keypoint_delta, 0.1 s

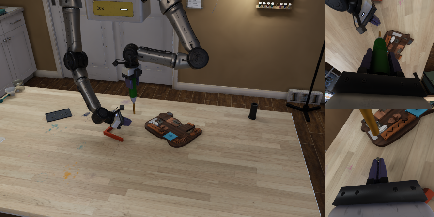R -200 967 1385, 80 49 34, 31 15 -94, 2. L -159 721 1379, -1 100 0, 64 0 77, 37. Base. Camera 1780, 0 53 85, 100 0 0

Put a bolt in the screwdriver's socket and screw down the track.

R500500500501500495498499504 L484513510477500472524500528
